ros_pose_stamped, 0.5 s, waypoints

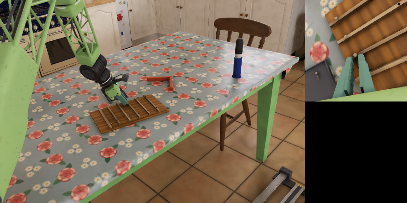R 908 -109 15, 25 -41 -88, -95 -28 -14, 12. Base. Camera -150 -360 633, 86 10 -50, 8 -99 -7
pose: {position: {x: 0.9082, y: -0.1095, z: 0.0150}, orientation: {x: 0.766, y: -0.594, z: 0.231, w: 0.089}}
gripper: {position: 0.0120}
base: {forward: 0.0000, left: 0.0000, turn_left: 0.000}

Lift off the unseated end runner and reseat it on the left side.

pose: {position: {x: 0.9073, y: -0.1083, z: 0.0289}, orientation: {x: 0.766, y: -0.594, z: 0.231, w: 0.089}}
gripper: {position: 0.0114}
